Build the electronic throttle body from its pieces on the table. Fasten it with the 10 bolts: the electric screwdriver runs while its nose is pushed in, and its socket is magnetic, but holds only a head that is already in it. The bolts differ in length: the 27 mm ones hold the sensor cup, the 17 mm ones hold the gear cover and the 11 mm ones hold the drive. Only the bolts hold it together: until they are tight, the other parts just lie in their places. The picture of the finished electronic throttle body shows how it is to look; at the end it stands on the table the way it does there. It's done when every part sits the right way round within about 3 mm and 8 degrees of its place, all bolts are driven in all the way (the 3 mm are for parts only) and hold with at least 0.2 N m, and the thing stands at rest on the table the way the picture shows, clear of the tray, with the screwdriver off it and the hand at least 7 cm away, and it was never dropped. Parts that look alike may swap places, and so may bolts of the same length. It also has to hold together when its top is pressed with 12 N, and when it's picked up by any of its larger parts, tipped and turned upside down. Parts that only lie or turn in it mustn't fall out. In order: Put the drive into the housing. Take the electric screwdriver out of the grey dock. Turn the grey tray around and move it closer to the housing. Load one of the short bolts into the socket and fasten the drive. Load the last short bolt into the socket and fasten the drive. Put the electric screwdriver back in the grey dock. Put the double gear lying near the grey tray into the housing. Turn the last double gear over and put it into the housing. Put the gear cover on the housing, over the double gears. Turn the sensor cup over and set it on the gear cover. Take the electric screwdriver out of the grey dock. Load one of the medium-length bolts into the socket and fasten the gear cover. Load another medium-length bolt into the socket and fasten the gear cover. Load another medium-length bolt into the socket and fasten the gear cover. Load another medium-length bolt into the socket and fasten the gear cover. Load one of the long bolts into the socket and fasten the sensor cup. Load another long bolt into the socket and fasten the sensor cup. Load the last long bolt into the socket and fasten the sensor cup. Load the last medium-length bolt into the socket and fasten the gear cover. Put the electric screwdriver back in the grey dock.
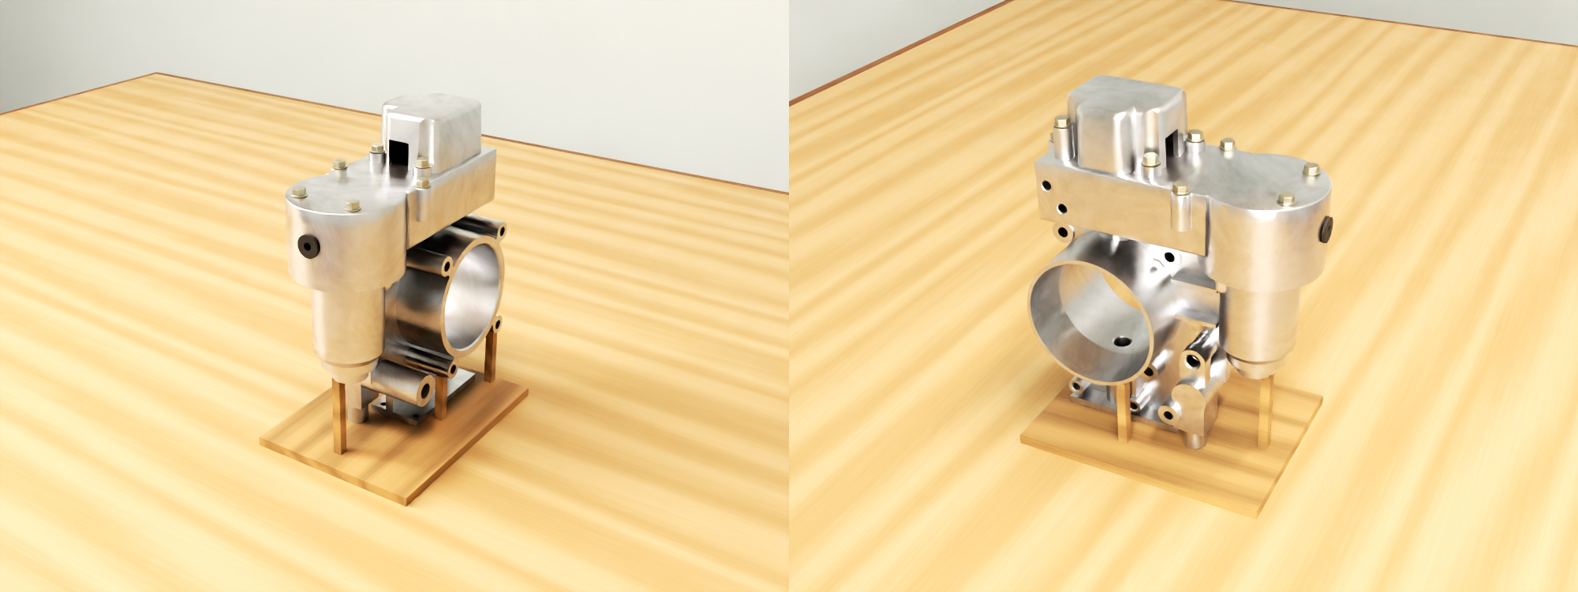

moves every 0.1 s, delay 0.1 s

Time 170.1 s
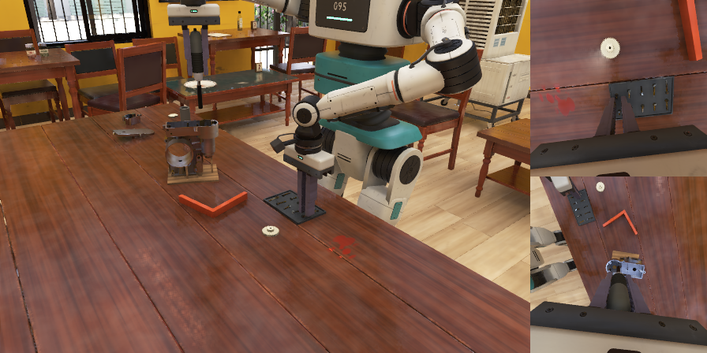C526 R454562529501600500402501482030e462507603 L525636471503600502440500580013e587539443

L499502501
L499502501
L499503501
hold
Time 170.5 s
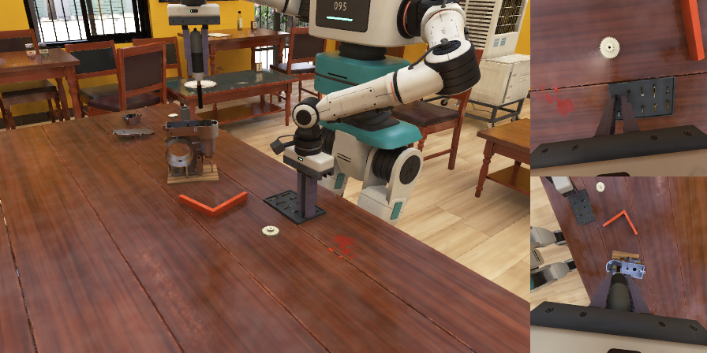C526 R454562529501600500402501482030e462507603 L525637471503600501440501580013e586540443

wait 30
L500502502
L501502503501500500487
L502502504
L503503505
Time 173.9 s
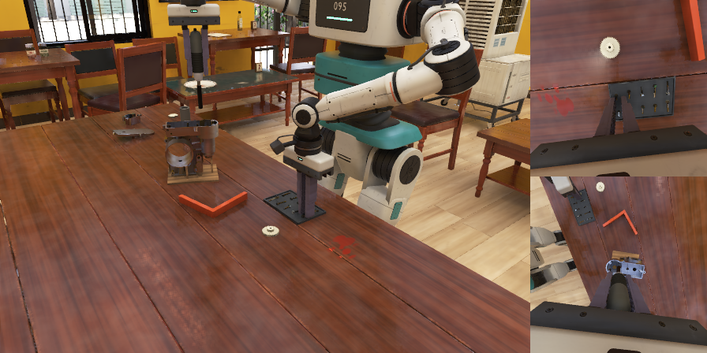C526 R454562529501600500402501482030e462507603 L525637471503600501440501580014e586540443

hold
hold
hold
L500500500500500500500
